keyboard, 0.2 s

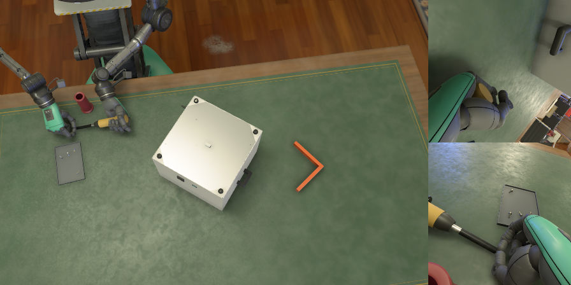R -522 1301 555, 40 91 2, 7 -1 -100, 0, tips 17 41 105, 19 55 107, 7 44 66, -10 42 58, -22 40 53. L -330 1228 508, 14 -17 -98, -38 -92 11, 0, tips 36 -63 103, 19 -36 70, 5 -34 70, -9 -33 63, -22 -32 60. Base. Camera 1296, 0 93 36, 100 0 0

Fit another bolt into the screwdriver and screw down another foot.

R> thumb 0 -2 0 index 0 1 0 L> little -1 1 0
